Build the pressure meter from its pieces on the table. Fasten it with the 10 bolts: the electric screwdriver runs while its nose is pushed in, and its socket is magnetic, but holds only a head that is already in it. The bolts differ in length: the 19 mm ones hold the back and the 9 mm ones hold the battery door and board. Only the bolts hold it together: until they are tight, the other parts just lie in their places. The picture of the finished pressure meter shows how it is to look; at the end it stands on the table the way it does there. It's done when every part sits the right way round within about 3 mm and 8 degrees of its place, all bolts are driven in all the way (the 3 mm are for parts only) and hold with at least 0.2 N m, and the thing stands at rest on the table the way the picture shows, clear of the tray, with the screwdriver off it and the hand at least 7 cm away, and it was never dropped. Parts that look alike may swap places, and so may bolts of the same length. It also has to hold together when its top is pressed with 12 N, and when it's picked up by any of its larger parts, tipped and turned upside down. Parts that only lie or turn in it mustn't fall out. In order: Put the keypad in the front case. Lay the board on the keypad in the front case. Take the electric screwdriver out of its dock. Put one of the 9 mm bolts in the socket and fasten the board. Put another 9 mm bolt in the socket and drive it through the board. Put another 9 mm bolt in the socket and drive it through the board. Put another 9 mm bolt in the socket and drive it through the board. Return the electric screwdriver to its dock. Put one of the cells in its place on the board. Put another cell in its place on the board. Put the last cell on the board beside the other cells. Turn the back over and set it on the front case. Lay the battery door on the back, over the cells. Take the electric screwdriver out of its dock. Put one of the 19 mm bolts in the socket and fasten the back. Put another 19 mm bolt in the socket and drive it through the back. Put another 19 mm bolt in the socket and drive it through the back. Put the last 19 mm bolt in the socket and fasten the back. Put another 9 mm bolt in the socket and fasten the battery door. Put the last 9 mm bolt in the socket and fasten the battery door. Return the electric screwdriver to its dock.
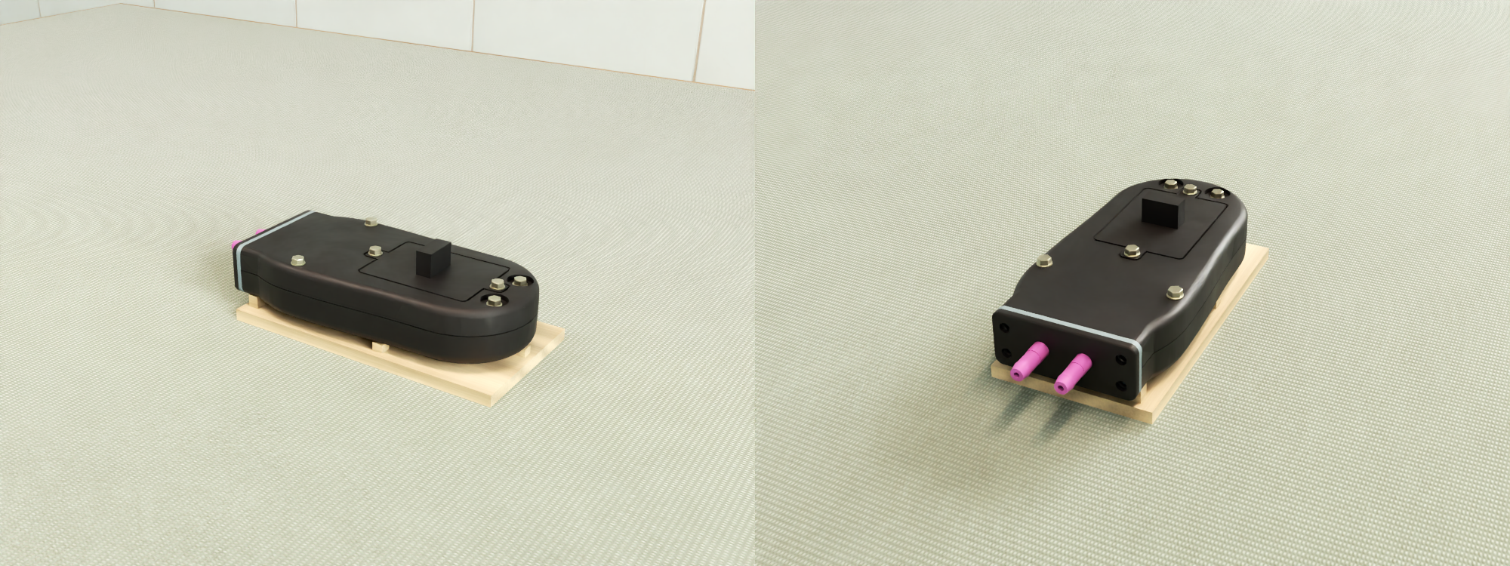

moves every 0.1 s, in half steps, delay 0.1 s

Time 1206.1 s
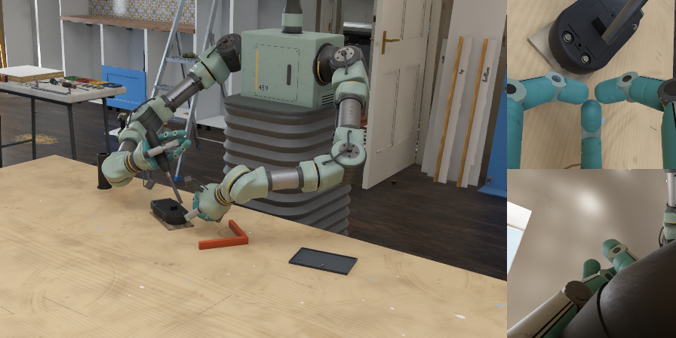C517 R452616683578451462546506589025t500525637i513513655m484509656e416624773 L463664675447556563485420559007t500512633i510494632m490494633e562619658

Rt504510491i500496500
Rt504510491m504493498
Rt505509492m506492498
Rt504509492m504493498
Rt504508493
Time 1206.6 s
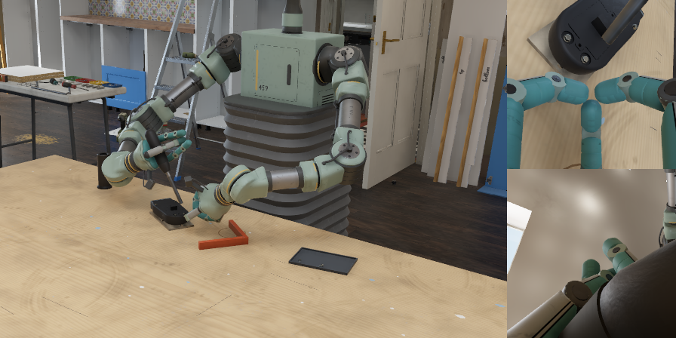C517 R452616683578451462546506589027t500527635i513513656m484509656e416624773 L463664675447556563485420559007t500512633i510494632m490494633e562619658

Rt505509493m507492497
Rt505509493m501495498
Rt505510491m499496499
Rt504510490m498496499
Rt504510491m498496499
Rt505510492m497496498
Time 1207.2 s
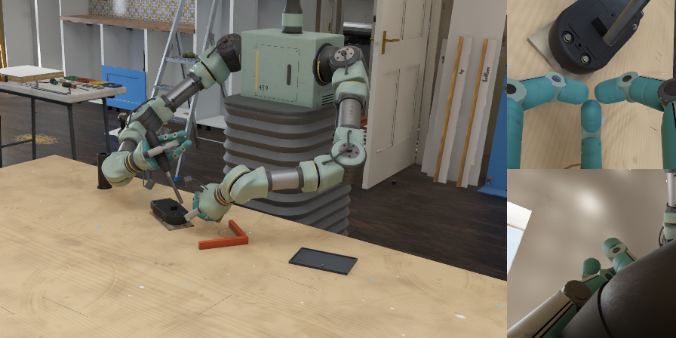C517 R452616683578451462546506589024t500527634i513513656m487508655e416624773 L463664675447556563485420559007t500512633i510494632m490494633e562619658

Rt505509493i499495499
Rt505510492
Rt504510491m496497499 L502496502
Rt504510491m494499500 L509488494
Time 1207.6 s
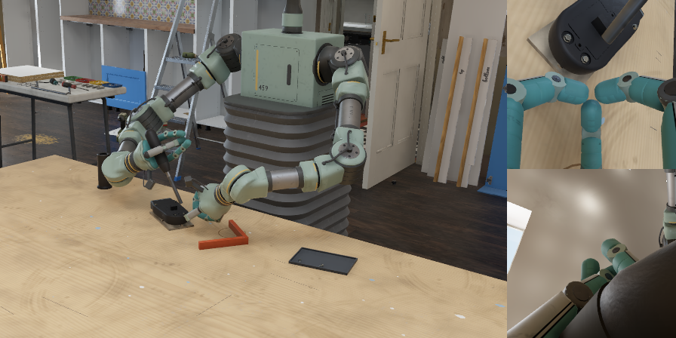C517 R452616683578451462546506589022t500525637i512512655m486506653e416624773 L463664675447556563485420559007t500512633i510494632m490494633e562619658

Rt504510491m493500501 L519478482
Rt505509492m492501502 L536466464503494493500
Rt505509492m500497501 L553460449507484484500
Rt505508493 L564466443516468466500
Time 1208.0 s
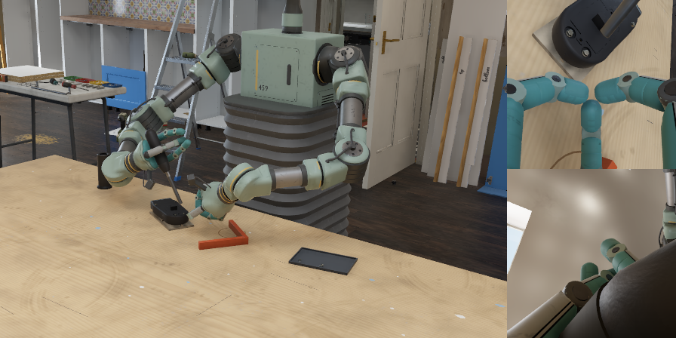C517 R452616683578451462546506589027t500527634i512512655m481508655e416624773 L468659669447558562479420556007t500512633i510494632m490494633e565617656

Rt505508493 L571478445523452449500
Rt505508493i501497500m503496499 L572488449528442437500
Rt505508493m500498500 L570494454532434433500
Rt505508493m500498500 L570496454532430433500
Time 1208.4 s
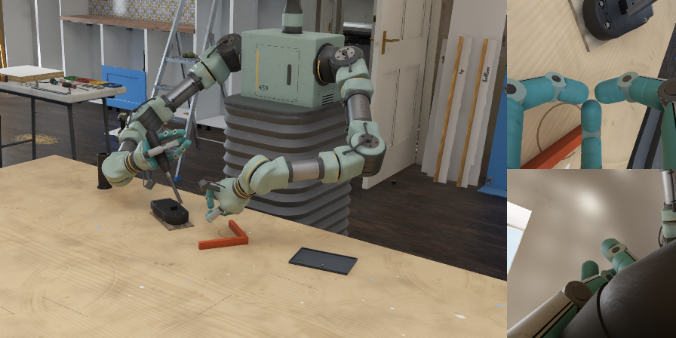C517 R452616683578451462546506589026t500527635i513512655m484508655e416624773 L478658662448564556446424537007t500512633i510494632m490494633e575611653

Rt505508493 L571498457532426433500
Rt505508493m501497500 L571498457530424435500
Rt505508493m503496499 L569498456528422437500
Rt505508493 L566500454527420440500
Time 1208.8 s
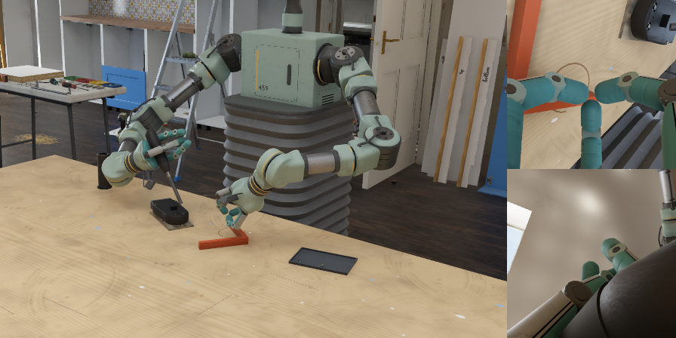C517 R452616683578451462546506589026t500527635i513512655m483509656e416624773 L489658655451573547416446498007t500512633i510494632m490494633e583606651

Rt505508493i501497500m504495499 L566502454528416444500
Rt505508493 L567502456526414446500
Rt505508493 L567500456524412448500
Rt505508493 L567500456525412450500
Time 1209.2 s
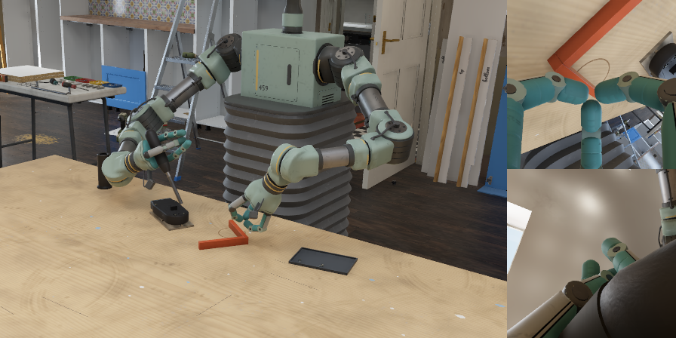C517 R452616683578451462546506589026t500527635i513512655m484508656e416624773 L499659647455581538415474454007t500512633i510494632m490494633e590602651

Rt505509493i500498500 L567500458523410453500
Rt505509493 L567500458522408455500
Rt505510491 L565498459520406457500
Rt504510491i499496500 L565498459519406460500
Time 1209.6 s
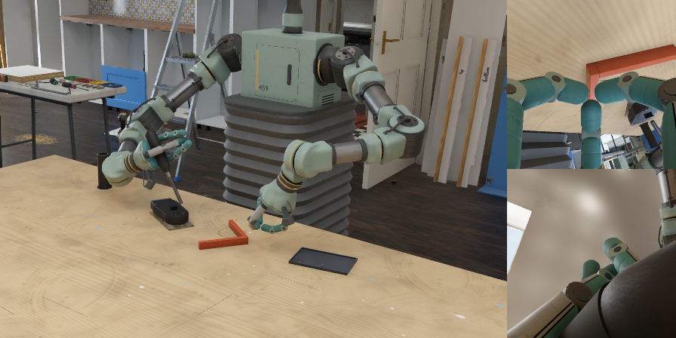C517 R452616683578451462546506589025t500524638i514513656m485509656e416624773 L509660640460588527443500418007t500512633i510494632m490494633e597599652

Rt504510491 L567498458517404464500
Rt505510492 L569500458516404466500
Rt505509492i496495499 L573502457515402471500
Rt505510491i494494498 L571502456513400473500
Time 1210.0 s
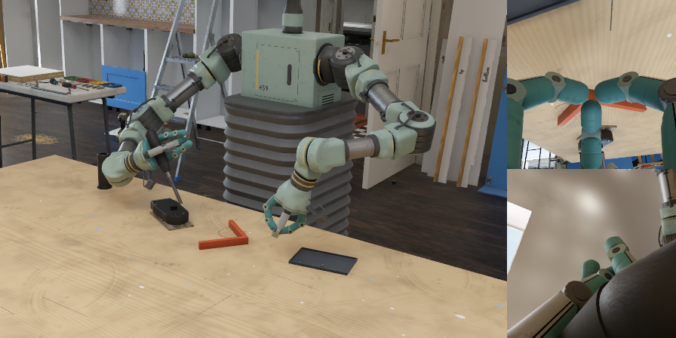C517 R452616683578451462546506589026t500525637i515514656m485508656e416624773 L520660633466592517492515401007t500512633i510494632m490494633e603597653

Rt505510491i494493498m503495498 L571504456513400475500
Rt505510492 L569504456512398477500
Rt505509493i499495499 L569504456510398480500
Rt505509492i501496500m502495499 L569502456507396482500
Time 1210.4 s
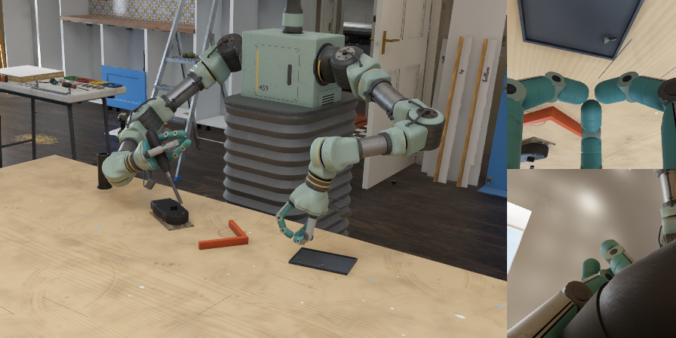C517 R452616683578451462546506589021t500524638i511512655m487507654e416624773 L530661625471596506545519413007t500512633i510494632m490494633e609595655

Rt504510491m500496500 L567500458505398485500
Rt504510491 L561506459504406487500
Rt505509492i501497500 L552516465502418491500
Rt505509492i501497500m500496500 L536528477501440494500
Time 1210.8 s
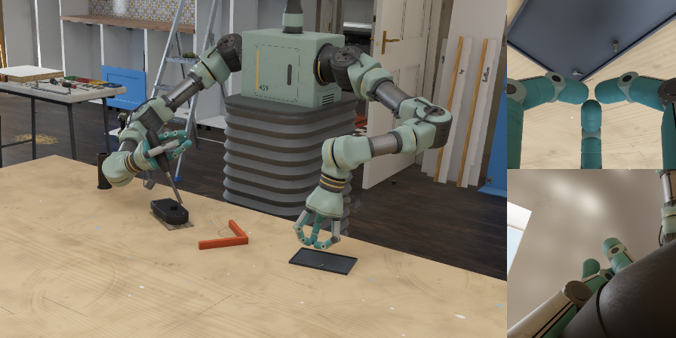C517 R452616683579451462546506589025t500527635i514513656m486508655e416624773 L540663618478597496583516446007t500512633i510494632m490494633e613595657

Rt505509492 L522534488
Rt505509492i501497499 L507530496
Rt505508493 L502518502
Rt505508493i499496499
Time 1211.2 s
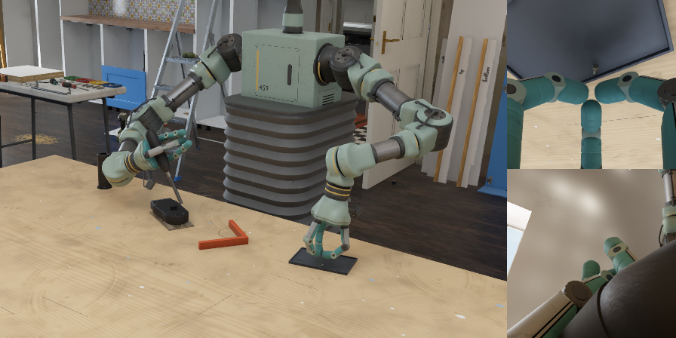C517 R452616683578451462546505589027t500527634i514513655m484509656e416624773 L543668616480598493590515460007t500512633i510494632m490494633e614597658

Rt505508493i498495499m502494498
Rt505508493i498495499
Rt505508493i498495499
Rt505508493i498496499
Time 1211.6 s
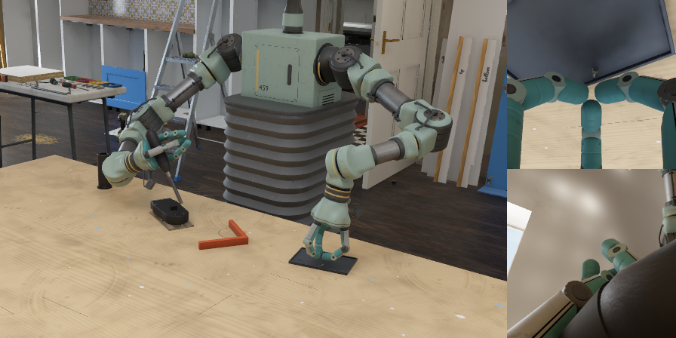C517 R452616683578451462546506589023t500527634i512512655m487507655e416624773 L543668616480598493590515459007t500512633i510494632m490494633e614597658

Rt505508493i498496499m501496499
Rt505508493
Rt505508493m501496499
Rt505508493m501496499
Rt505508493
Rt505508493i500497500
Rt505508493m500497500
Rt505508493i501498500
Rt505508493i502499501
Rt505508493m499497500
Rt505508493i503499501
Rt505508493i502498500m498498501
Rt505508493
Rt505508493m499497500
Rt505508493i500497500m499497500
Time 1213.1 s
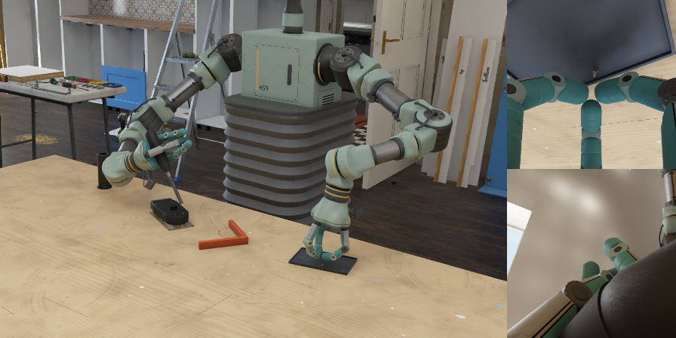C517 R452616683578451462546506589031t500527634i514514656m479511657e416624773 L543668616480598493590515459007t500512633i510494632m490494633e613597658

Rt505508493
Rt505508493i500496500
Rt505508493
Rt505508493i499495499m503495499
Rt505508493
Rt505508493i499496499m503495499 L500496502500500498500t500499500i499501500m501501500
Rt505508493m502495499 L503498504502504491500
Rt505508493i500497500m502495499 L503498504505512483500
Rt505508493i499496500m503495499 L505500503507518472500t500497498i497502498m503502498
Rt505508493m503494498 L505500505510524467500t500499500i499500500m501500500
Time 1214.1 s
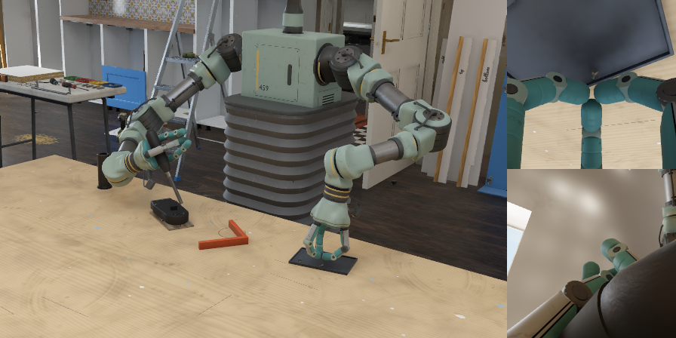C517 R452616683578451462546506589027t500527634i513512655m483509656e416624773 L544668617485599494590512457005t500511633i509495632m491495633e611597656

Rt505508493i499497500m503494498 L505508505509520472500
Rt505508493m504494498 L503516506506514480500i501499501
Rt505508493i501497500 L503516504
Rt505508493i501497500m503495498 L501510504
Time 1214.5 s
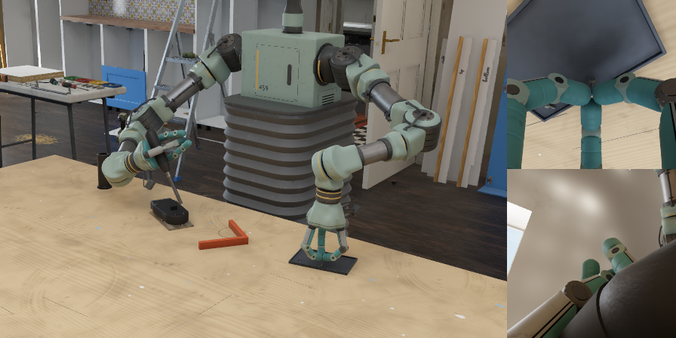C517 R452616683578451462546505589025t500527634i514513656m486507655e416624773 L545670617498600500586501448003t500510633i508495632m492495632e604597653

Rt505508493i501497500
Rt505508493m500496499 L499498504500500498500
Rt505508493
Rt505508493m498497501
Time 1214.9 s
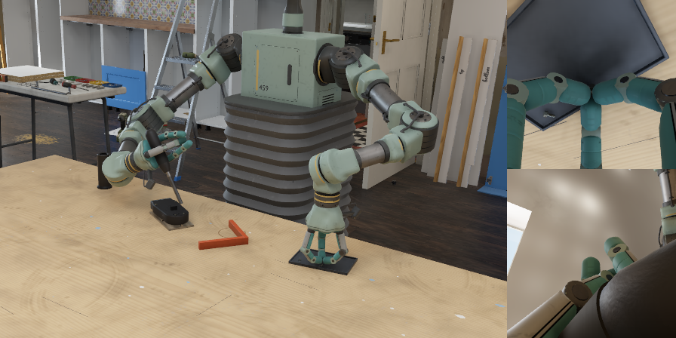C517 R452616683578451462546506589025t500527634i515514656m488506654e416624773 L545671617500600500585500448003t500510633i509495632m492495632e604597653

Rt505508493
Rt505508493m499497500
Rt505508493i500496499 L500498502t500497500i497502500m503502500
Rt505508493 L500500502t500495500i496503500m504503500
Rt505508493i498495499 L500502502t500495500i496503500m504503500
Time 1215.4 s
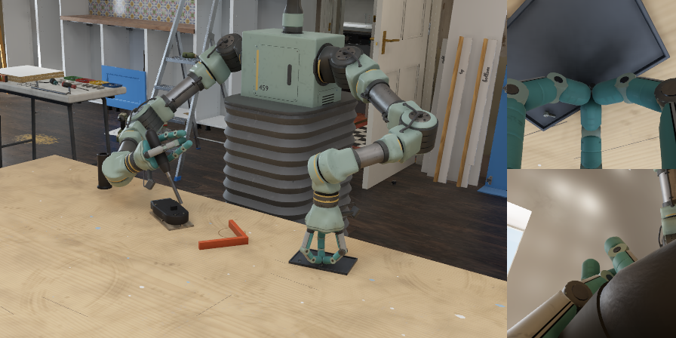C517 R452616683578451462546506589025t500527634i514513656m486507655e416624773 L545672617500600500585500448000t500508633i507496633m493496633e604597653

Rt505508493i497495498 L500504502t500498499i497502498m502502498
Rt505508493 L498506502t500495496i494504495m506504495
Rt505508493i498495499 L498506500t500493495i491505493m509506493
Rt505508493 L498506502
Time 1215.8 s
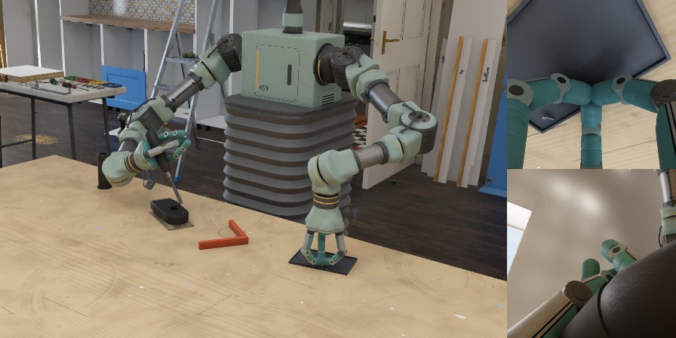C517 R452616683578451462546506589023t500527634i510511654m486507655e416624773 L545673617500600500585500448000t500507634i507496634m493496633e603598653

Rt505508493i501497500 L500504502
Rt505508493 L500506502t500495496i493504495m505503496
Rt505508493i501497500 L503508506t500495497
Rt505508493 L505510507
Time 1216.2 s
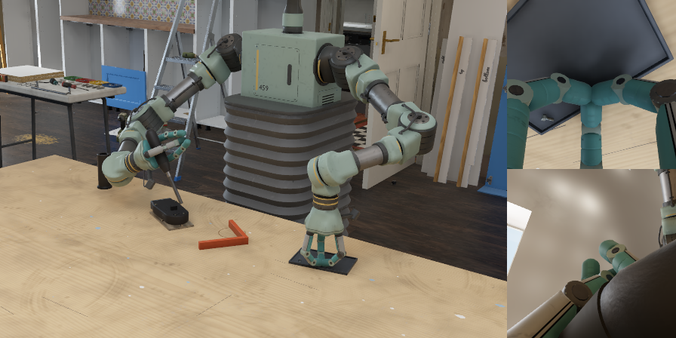C517 R452616684578451462546506589023t500527634i511511654m486507655e416624773 L544673617500600500585500448000t500507633i507496633m495497633e603598653

Rt505508493m500497500 L511510512
Rt505508493 L514508518
Rt505508493i501497500m499497500 L516508521
Rt505508493m499497500 L519508523
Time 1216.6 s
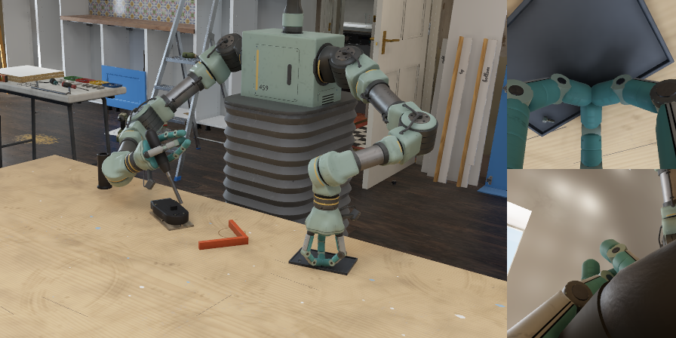C517 R452616684578451462546506589024t500527634i511511655m485508655e416624773 L545673618500600499585500448000t500507633i506496633m494496632e605598654

Rt505508493 L519508523
Rt505508493 L519506523t500496498i495503497m505503497
Rt505508493i501497501 L516500519t500499499i498501499m502501499
Rt505508493 L513490516t500501500i501500500m499500500
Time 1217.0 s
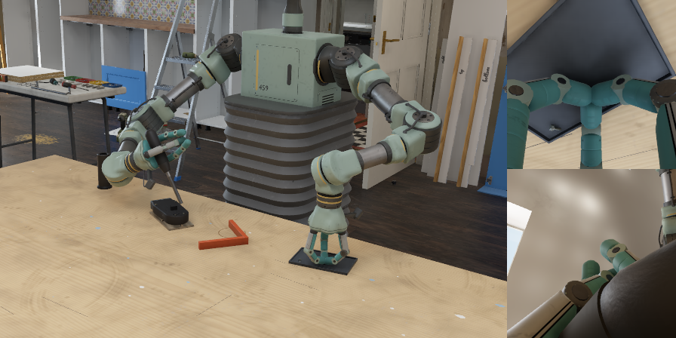C517 R452616684578451462546506589025t500527634i512512655m484509656e416624773 L547673621500600499585500448000t500507633i506496633m494496632e608597655

Rt505508493 L510480510t500505500i504498500m496498500
Rt505508493m501495499 L507470505
Rt505508493i495494498 L503472504
Rt505508493m501495499 L500480502
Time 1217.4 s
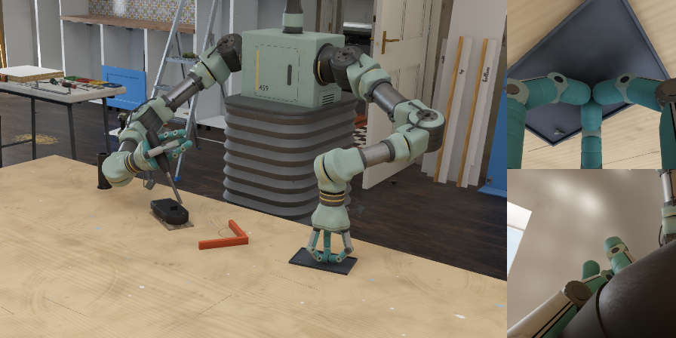C517 R452616683579451462546506589027t500527634i515514656m484508656e416624773 L549671622500600500585500448006t500512633i510495633m491495632e609596655

Rt505508493
Rt505508493i501497500m501496500
Rt505508493
Rt505508493
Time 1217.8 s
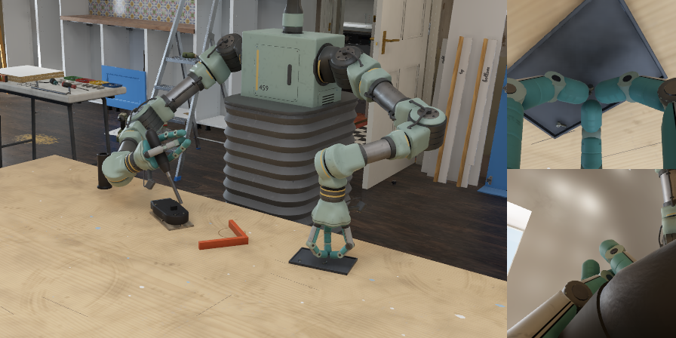C517 R452616683578451462546506589026t500527634i512512655m483509656e416624773 L549670622500600500585500448007t500512633i510494633m490494632e609595655

Rt505508493i501497500m504494498
Rt505509493m506493498
Rt505509493m504494498
Rt505509492i501497499m499496499
Rt505510491m501495499
Rt505510491i500496499m499496500
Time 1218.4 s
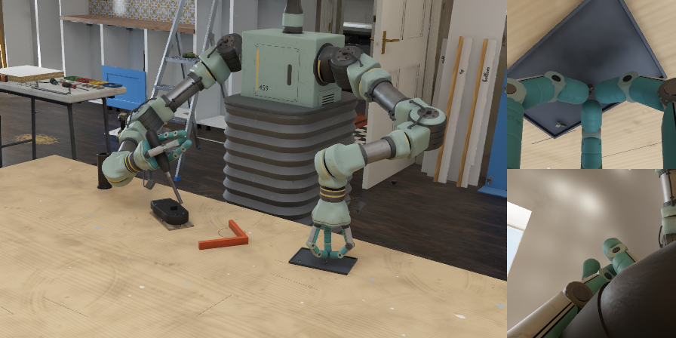C517 R452616683578451462546506589024t500525636i513512655m486508655e416624773 L549670622500600500585500448007t500512633i510494633m490494632e609595655

Rt505509492i499496499
Rt505509492
Rt505509492i499496499m499496499
Rt505509493 L498488502
Rt505508493i500497500m500495499 L496474503
Rt505509492 L492468500
